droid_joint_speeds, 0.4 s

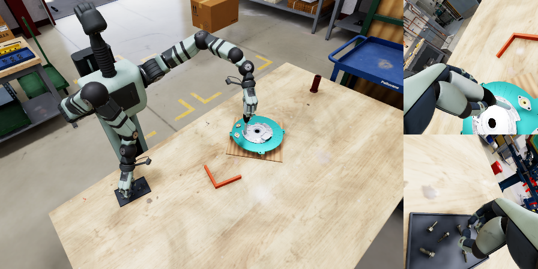R joints 131 -10 22 125 46 2 77, 424 -207 24, -1 0 -100, 55 -84 0, 4, tips 14 27 90, 15 52 92, 5 37 62, -8 34 55. L joints 140 57 36 78 41 -34 -84, 560 393 200, 0 -8 -100, -89 46 -4, 31, tips 13 -17 105, 20 -61 105, 5 -60 106, -8 -34 56. Torso joints 631. Base. Camera 1116 -308 983, -55 42 -72, 66 75 -7

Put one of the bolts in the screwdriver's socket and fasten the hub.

[0.00, 0.00, 0.00, 0.00, 0.00, 0.00, 0.00, 0.94, 0.000, 0.000, 0.000, 0.000, 0.000, 0.000, 0.000, 0.000, 0.000, 0.000, 0.000, 0.000, -0.01, 0.00, 0.00, 0.00, -0.01, 0.01, 0.00, 0.85, 0.010, -0.083, -0.031, -0.004, 0.033, -0.010, -0.002, 0.042, -0.013, 0.000, 0.000, -0.009, 0.000, 0.000, 0.000, 0.000]
